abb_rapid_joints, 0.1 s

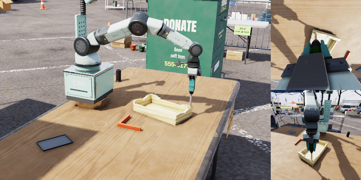R joints 6 61 30 65 -30 61 16, 616 63 177, 0 0 -100, 16 -99 0, 33. Camera 987 -1631 770, -37 87 -34, 92 39 2
MoveAbsJ [6.0,61.0,29.9,65.0,-30.1,60.8,15.9], vmax, fine, tool0;
g_MoveTo 33.0;

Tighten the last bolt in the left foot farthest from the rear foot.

MoveAbsJ [6.0,61.3,29.8,65.0,-30.1,60.6,15.9], vmax, fine, tool0;
g_MoveTo 0.1;
